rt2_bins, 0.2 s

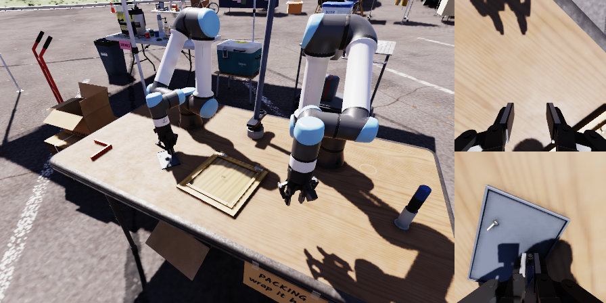R 388 -315 41, 5 17 -98, -96 27 0, 6. L 532 360 151, 0 0 -100, 63 -78 0, 40. Camera 1122 430 773, -70 -39 -60, -47 88 -3

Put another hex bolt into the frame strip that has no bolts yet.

0 128 128 125 128 128 148 244 128 128 128 128 128 128 136
